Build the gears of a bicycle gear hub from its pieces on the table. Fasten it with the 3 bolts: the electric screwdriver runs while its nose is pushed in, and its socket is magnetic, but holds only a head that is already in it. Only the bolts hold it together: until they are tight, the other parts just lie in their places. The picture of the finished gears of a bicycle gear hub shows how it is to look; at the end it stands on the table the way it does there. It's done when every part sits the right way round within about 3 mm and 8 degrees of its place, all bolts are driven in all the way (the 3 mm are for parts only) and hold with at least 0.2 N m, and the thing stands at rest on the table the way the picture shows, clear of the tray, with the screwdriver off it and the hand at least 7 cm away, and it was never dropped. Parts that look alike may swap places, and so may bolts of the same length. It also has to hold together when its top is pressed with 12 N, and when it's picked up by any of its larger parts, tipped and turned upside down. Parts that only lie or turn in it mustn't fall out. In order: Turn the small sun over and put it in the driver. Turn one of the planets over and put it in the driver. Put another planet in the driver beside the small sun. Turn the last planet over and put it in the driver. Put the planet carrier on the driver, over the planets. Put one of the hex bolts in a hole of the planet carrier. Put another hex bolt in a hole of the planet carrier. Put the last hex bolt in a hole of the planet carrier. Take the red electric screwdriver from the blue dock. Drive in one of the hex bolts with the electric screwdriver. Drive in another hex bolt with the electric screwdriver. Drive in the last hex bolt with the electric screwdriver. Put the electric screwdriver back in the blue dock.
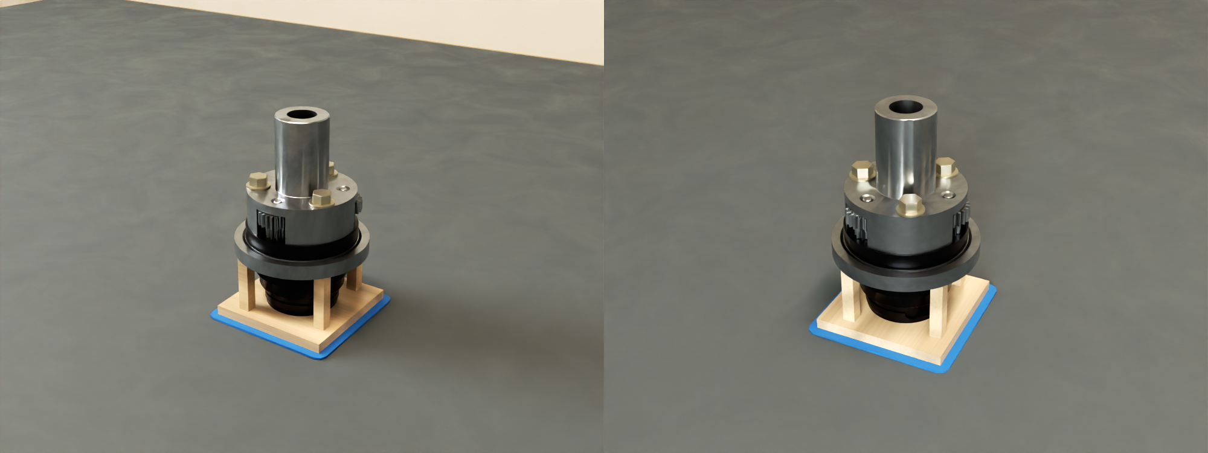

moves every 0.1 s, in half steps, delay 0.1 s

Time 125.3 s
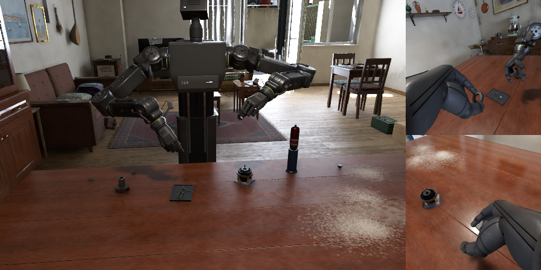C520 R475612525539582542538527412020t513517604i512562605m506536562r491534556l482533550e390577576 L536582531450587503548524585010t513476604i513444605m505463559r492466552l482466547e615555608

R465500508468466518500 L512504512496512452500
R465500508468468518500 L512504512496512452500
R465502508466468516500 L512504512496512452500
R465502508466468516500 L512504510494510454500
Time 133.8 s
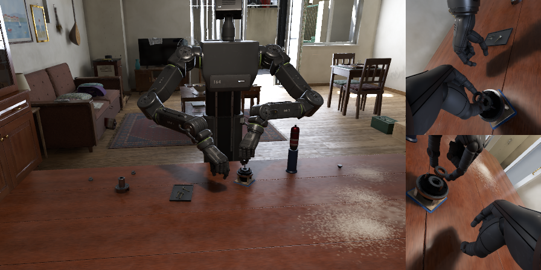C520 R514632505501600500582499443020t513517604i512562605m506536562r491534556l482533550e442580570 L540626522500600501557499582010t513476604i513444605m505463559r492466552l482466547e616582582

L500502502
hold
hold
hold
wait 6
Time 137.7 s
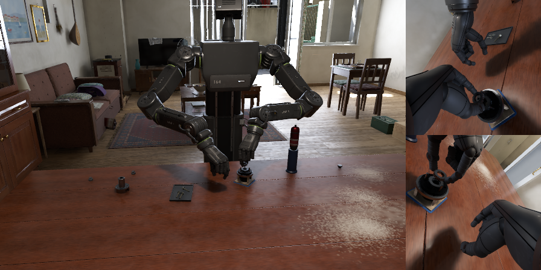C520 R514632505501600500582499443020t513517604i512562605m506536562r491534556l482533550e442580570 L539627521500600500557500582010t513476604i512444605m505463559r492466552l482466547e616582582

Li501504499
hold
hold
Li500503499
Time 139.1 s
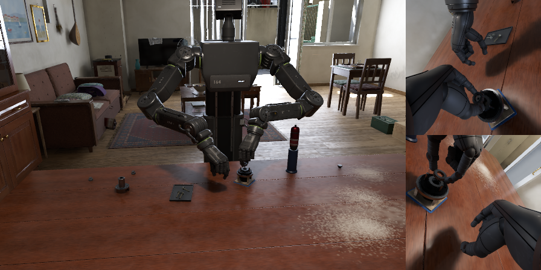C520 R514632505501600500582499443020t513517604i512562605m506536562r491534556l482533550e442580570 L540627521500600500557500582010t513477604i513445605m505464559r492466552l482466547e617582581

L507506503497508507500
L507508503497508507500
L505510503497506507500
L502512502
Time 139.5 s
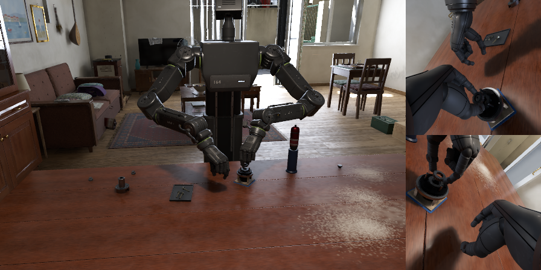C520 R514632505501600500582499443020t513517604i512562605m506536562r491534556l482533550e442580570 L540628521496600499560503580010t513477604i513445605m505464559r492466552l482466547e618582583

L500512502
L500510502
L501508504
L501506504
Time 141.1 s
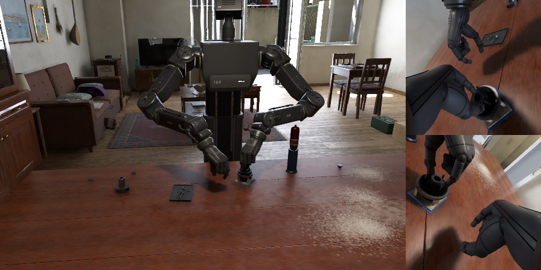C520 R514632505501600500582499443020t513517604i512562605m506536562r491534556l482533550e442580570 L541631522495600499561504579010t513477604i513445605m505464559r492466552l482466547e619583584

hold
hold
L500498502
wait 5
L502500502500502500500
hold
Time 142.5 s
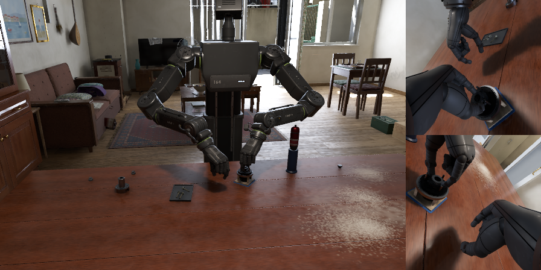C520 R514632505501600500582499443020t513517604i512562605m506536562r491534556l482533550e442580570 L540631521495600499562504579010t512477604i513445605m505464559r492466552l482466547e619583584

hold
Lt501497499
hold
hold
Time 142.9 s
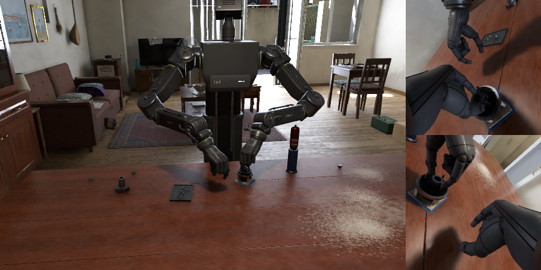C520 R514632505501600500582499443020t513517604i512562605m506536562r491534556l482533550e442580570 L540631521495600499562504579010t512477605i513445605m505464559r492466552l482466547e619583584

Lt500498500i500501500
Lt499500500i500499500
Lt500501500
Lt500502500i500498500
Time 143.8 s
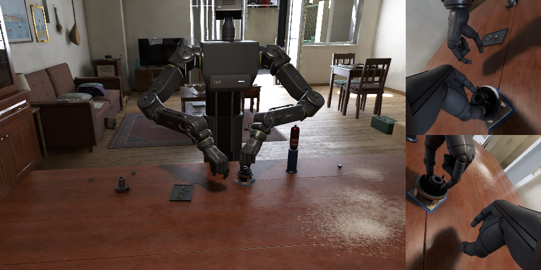C520 R514632505501600500582499443020t513517604i512562605m506536562r491534556l482533550e442580570 L540631521495600499562504579018t512482605i513440605m505464560r492466553l482466548e619583584

hold
L500498502r500500501
L500494502
L500490500
L502484500r500501501
L508478497
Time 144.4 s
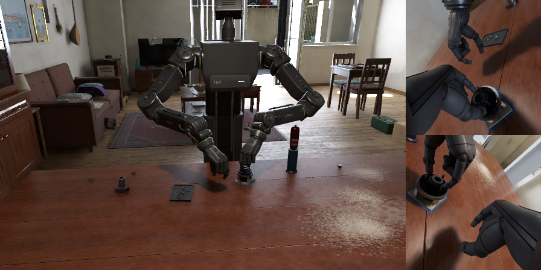C520 R514632505501600500582499443020t513517604i512562605m506536562r491534556l482533550e442580570 L540630521495600499562504579018t513482605i513440605m505464562r492466555l482467550e619583584

L513472494
L516470489
L520474486
L518478489
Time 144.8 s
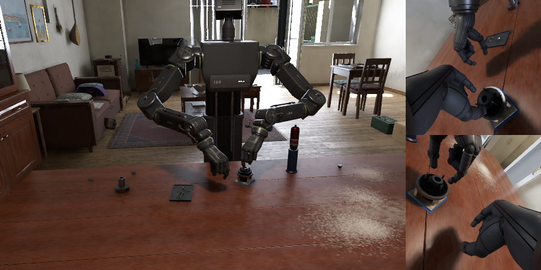C520 R514632505501600500582499443020t513517604i512562605m506536562r491534556l482533550e442580570 L542627520495600499562504579018t513482605i513439605m505464562r492467556l482467550e620581583

L516484489
L513488494
L508494497
hold
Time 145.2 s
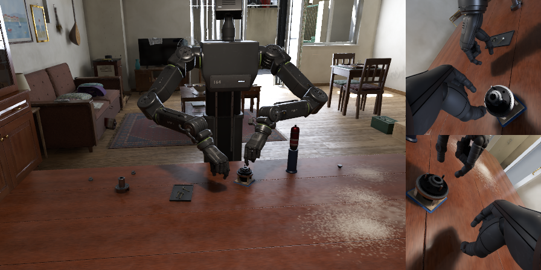C520 R514632505501600500582499443020t513517604i512562605m506536562r491534556l482533550e442580570 L545624518495600499562504579018t513482605i513439605m505464562r492467556l482467550e622579582

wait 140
Rt500499501i500502501m500500502
Rt500492502i502510502m499502514
Rt500482501i503518501m498513531
Rt500477499i505520500m499540539
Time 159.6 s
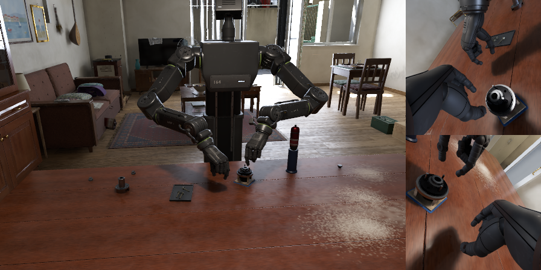C520 R514632505501600500582499443028t512512606i513568607m505536571r491534556l482533550e442580570 L545624518495600499562504579018t513482605i513439605m505464562r492467556l482467550e622579582

Rt500481497i505517497m501549527
Ri504510498m502535511
Rm501519501
hold
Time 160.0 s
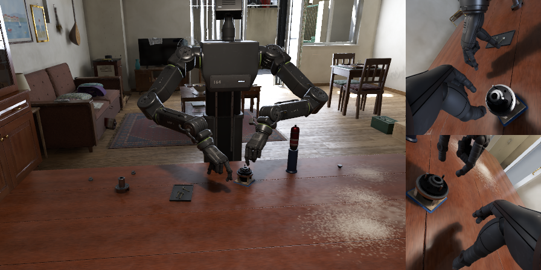C520 R514632505501600500582499443081t512491603i519587605m505584606r491534556l482533550e442580570 L545624518495600499562504579018t513482605i513440605m505464562r492467556l482467550e622579582

hold
hold
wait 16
R496498503t500509501i500493501m500497499 L500496502
R487496506496502503500t500515501i500487501m500491499 L501492504
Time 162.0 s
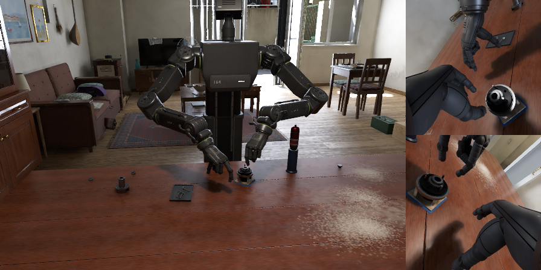C520 R514632505501600500582499443081t512490603i519589604m505589606r491534556l482533550e442580570 L545624518495600499562504579018t513482605i513439605m505464562r492467556l482467550e622579582

R469494509495506505500t500516501i501486501m500489500 L503480506
R446492515489510508500t500514500i501488500m500487500 L512464512
R420490520484514511500t500513500i500488500m500488500 L525444518
R395488526478518512500t500512500i500489500m500488500 L541426526500502498500
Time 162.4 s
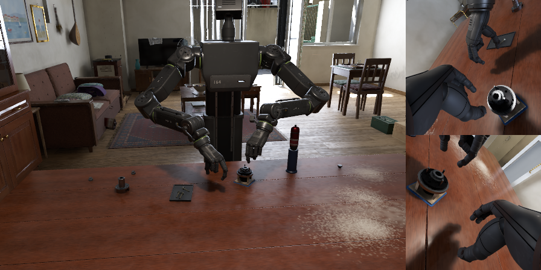C520 R509631507498600496580500440052t512509604i520572605m505575605r491534556l482533550e439579572 L546620519495600499562504579018t513482605i513439605m505464562r492467556l482467550e623578582

R377484529476522514500t500510500i500489500m500488500 L554412531502502498500
R367480531474524517500t500503500i500495500m500489500 L566406542
R363480531474524517500t500502500i500496500m500495500 L575402548501502496500e570438533
R365484531472524517500t500499500m501500500 L582402551501502496500
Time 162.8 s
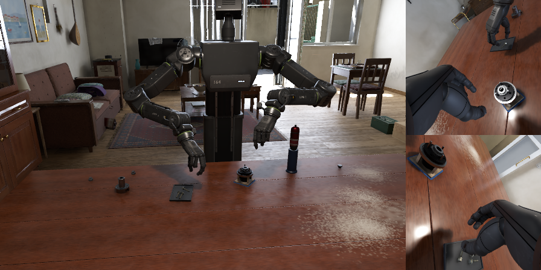C520 R489629510489598484572497431030t512518604i520561605m505561605r491534556l482533550e425576583 L555607524495600499562504578018t513482605i513439605m505464562r492467556l482467550e631572585

R367488531472524517500t501509499i499494499m500497499r500500499l501500499 L586402550501502496500
R367490531472524517500t502519495i499489497m500491497r500500497l501500498 L590404550503502495500
R367490529473524519500t502523493i499488497m499489496 L589406546
R367488527473524519500t499494501i501504501m500502501r500500501l500500501 L582414541503502495500
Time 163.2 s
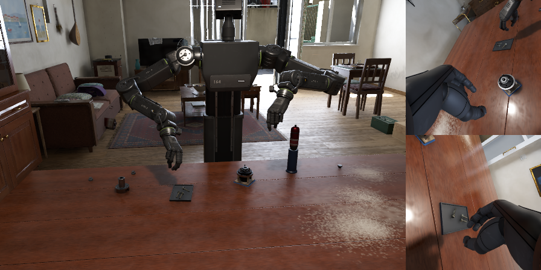C520 R466627515477593471563492423010t514531602i519552604m505555603r491534554l482533549e413568596 L569591532498600499563502578018t513482605i513439605m505464562r492467556l482467550e643561593

R367486527473524519500i501509502 L569424535
R365486527472524517500 L551444528
R364486525472524517500m500502501e470426538 L534460523
R366490525472524517500
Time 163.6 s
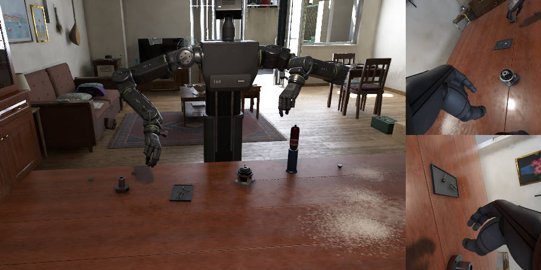C520 R444624518464585462553485416024t512522604i520558605m505559605r492534555l482533550e406558606 L579580537499600500564501577018t513482605i513439605m505464562r492467556l482467550e650552601

R370494520472524517500 L510490509
R375508519474524517500 L505496503
R385524517476522516500
R402544519480518514500
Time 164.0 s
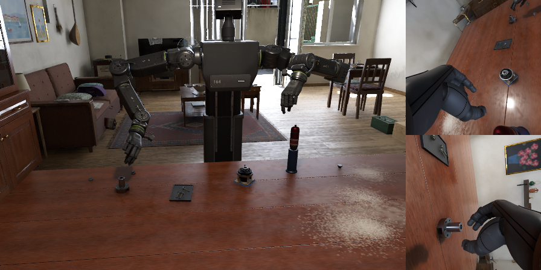C520 R420625521449574455542476413026t512520604i520559605m505559605r492534556l482533550e402548610 L581578538500600500564500577018t513482605i513439605m505464562r492467556l482467550e652551603

R421556515484514511500 L500498502
R443562512487510508500
R465562508493508505500
R483548505 L502498502
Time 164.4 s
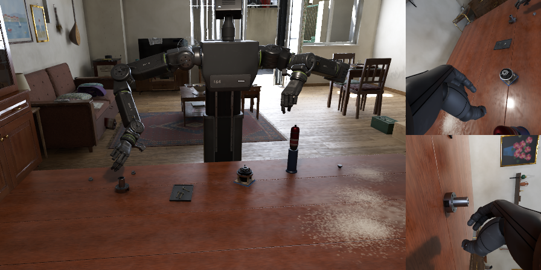C520 R409633523443568453538471412026t512520604i520559605m505559605r492534556l482533550e403554612 L581578538500600500564500577018t513482605i513439605m505464562r492467556l482467550e652551603

R492532503
R498516502 L502498502
hold
hold
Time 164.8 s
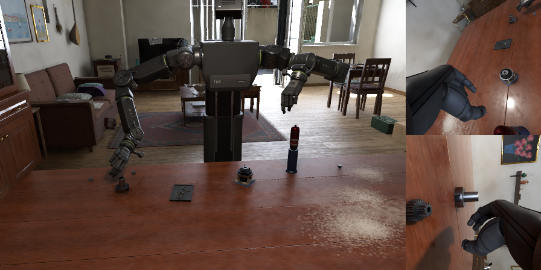C520 R408638523442567454537471412026t512520604i520559605m505559605r492534556l482533550e405561613 L581578538500600500564500577018t513482605i513439605m505464562r492467556l482467550e652551603

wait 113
Lt500503501i500496501m500500504
Lt500511501i500488501m499497518
Lt500521500i505478500m498477536
Lt500524498i505478498m499456537
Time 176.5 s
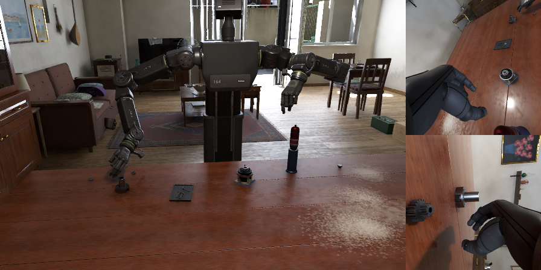C520 R408638523442567454537471412026t512520604i520559605m505559605r492534556l482533550e405561613 L581578538500600500564500577024t513486605i513434606m505464568r492467556l482467550e652551603

Li505485498m501457523
Lt500509498i504492498m502470506
Lm501484500
hold
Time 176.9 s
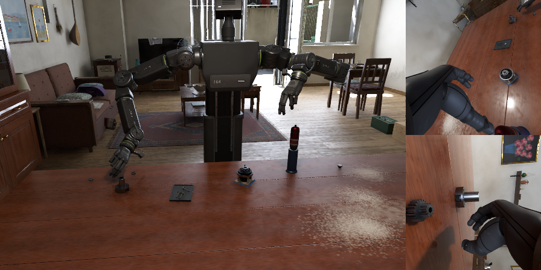C520 R408638523442567454537471412026t512520604i520559605m505559605r492534556l482533550e405561613 L581578538500600500564500577081t513509604i519412604m505418605r492467556l482467550e652551603

hold
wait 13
R501496504
R501492504502500500500
R503488506508498499500
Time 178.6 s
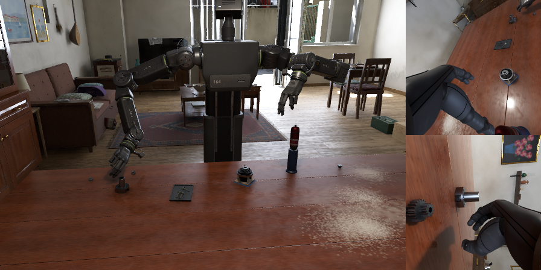C520 R408638523442567454537471412026t512520604i520559605m505559605r492534556l482533550e405561613 L581578538500600500564500577081t513510603i520411604m505410605r492467556l482467550e652551603

R505486505516496497500
R505488507526494496500
R507490507534492494500
R508492511539490493500
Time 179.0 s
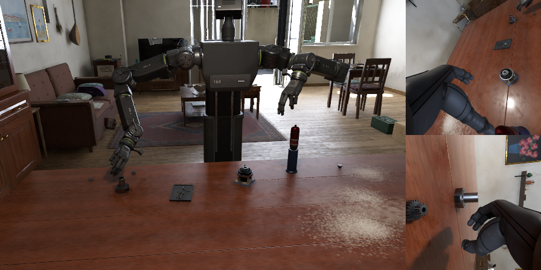C520 R408637524444571458538477410026t512520604i520559605m505559605r492534556l482533550e404557612 L581578538500600500564500577081t513510603i520411604m505410605r492467556l482467550e652551603

R510492510541490491500
R512494512543490491500
R514494510543490489500
R516494509542490487500
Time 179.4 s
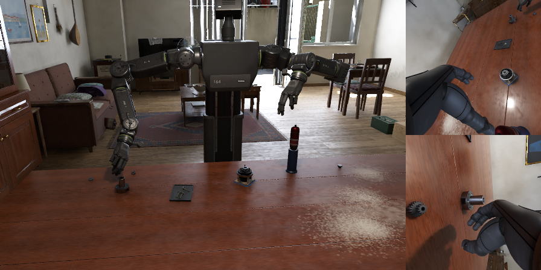C520 R410637526449582474543498410026t512520604i520559605m505559605r492534556l482533550e403548609 L581578538500600500564500577081t513510603i520411604m505410605r492467556l482467550e652551603

R516494511542490485500
R516494513542490483500
R519494517539488481500
R521494519539488479500
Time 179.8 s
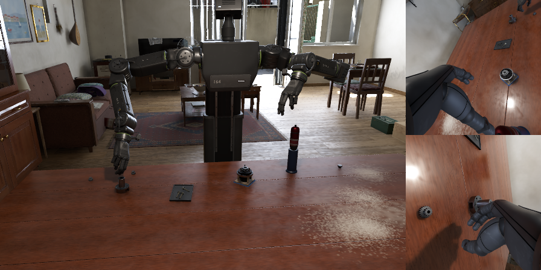C520 R412636528455589490547514413026t512520604i520559605m505559605r492534556l482533550e403547608 L581578538500600500564500577081t513510603i520411604m505410605r492467556l482467550e652551603

R522494521537486478500
R524494522534486472500
R526494524529484469500
R529496530521482466500
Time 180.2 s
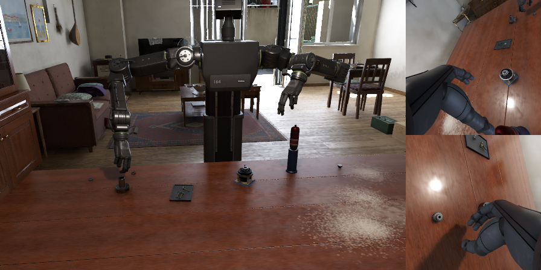C520 R415636531466594506555525420026t512520604i520559605m505559605r492534556l482533550e403547606 L581578538500600500564500577081t513510603i520411604m505410605r492467556l482467550e652551603

R530494531512480463500
R528496534502480465500
R526496532492480465500
R521498531485482470500
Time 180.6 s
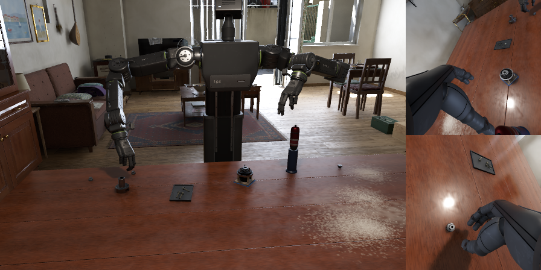C520 R420635536484598512567520429026t512520604i520559605m505559605r492534556l482533550e403546607 L581578538500600500564500577081t513510603i520411604m505410605r492467556l482467550e652551603

R517500528482484475500
R512502520485490482500
R506504513488494490500
R503504508493496495500
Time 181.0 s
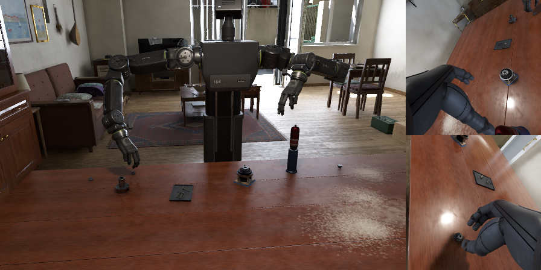C520 R424635540498600503576503435026t512520604i520559605m505559605r492534556l482533550e402543608 L581578538500600500564500577081t513510603i520411604m505410605r492467556l482467550e652551603

hold
hold
hold
hold
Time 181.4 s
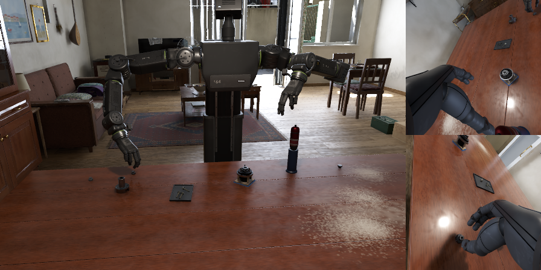C520 R424636541500600500577500436026t512520604i520559605m505559605r492534556l482533550e402543609 L581578538500600500564500577081t513510603i520411604m505410605r492467556l482467550e652551603

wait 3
Rt501499501i500501501
Rt500493502i499508502m500494497
Rt500483502i497518502m499484483
Rt500476500i494525499m500479468
Rt500477497i494521496m500485467
Rm501495476
